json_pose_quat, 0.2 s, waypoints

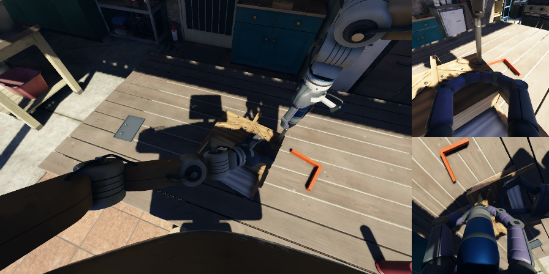R 432 -266 271, 0 0 -100, -50 87 0, 22, tips 0 -21 145, 0 18 146. L 405 -217 175, 47 -80 -38, -86 -51 -1, 0, tips 0 6 130, 0 -5 130. Base. Head 0 55. Camera 89 -2 684, 57 0 -82, 0 -100 0
{"right": {"position": [0.432, -0.266, 0.271], "rotation": [0.002, -0.260, 0.966, 0.000], "gripper": 0.022, "thumb": [0.000, -0.021, 0.145], "index": [0.000, 0.018, 0.146]}, "left": {"position": [0.405, -0.217, 0.175], "rotation": [0.275, 0.719, -0.413, 0.486], "gripper": 0.000, "thumb": [0.000, 0.006, 0.130], "index": [0.000, -0.005, 0.130]}, "base": [0.000, 0.000, 0.000], "head": [0.000, 0.959]}

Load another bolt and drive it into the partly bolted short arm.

{"right": {"position": [0.432, -0.267, 0.268], "rotation": [0.001, -0.259, 0.966, -0.001], "gripper": 0.008, "thumb": [0.000, 0.001, 0.135], "index": [0.000, -0.011, 0.131]}, "left": {"rotation": [0.276, 0.720, -0.413, 0.486], "thumb": [0.000, 0.004, 0.128], "index": [0.000, 0.000, 0.128]}}
